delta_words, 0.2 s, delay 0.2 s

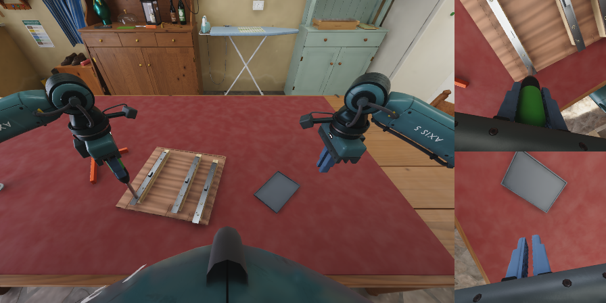R 259 362 309, 0 100 1, 1 -1 100, 9. L -289 361 298, -1 100 -2, 60 -2 -80, 30. Base. Head 0 45. Camera 535, 0 71 71, 100 0 0

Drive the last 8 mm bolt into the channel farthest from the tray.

R away 1 open 1 L down 6 cw 1 close 30 B500500500 E501500
